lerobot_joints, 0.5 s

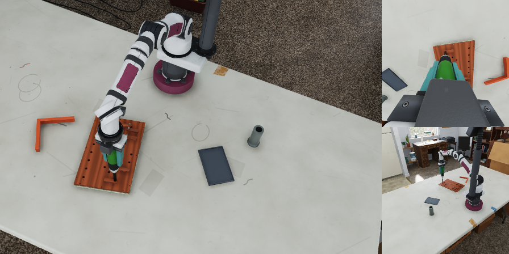R joints -1 52 52 -27 90 -26, 533 12 168, 0 -1 -100, 2 -100 1, 34. Camera 1062 356 1255, -56 -13 -82, -37 92 11
{"j1.pos": -1.4, "j2.pos": 51.9, "j3.pos": 52.5, "j4.pos": -26.8, "j5.pos": 90.2, "j6.pos": -26.4, "grip.pos": 43}

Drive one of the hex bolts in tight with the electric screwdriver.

{"j1.pos": -1.4, "j2.pos": 52.0, "j3.pos": 52.7, "j4.pos": -26.7, "j5.pos": 89.8, "j6.pos": -26.3, "grip.pos": 1}
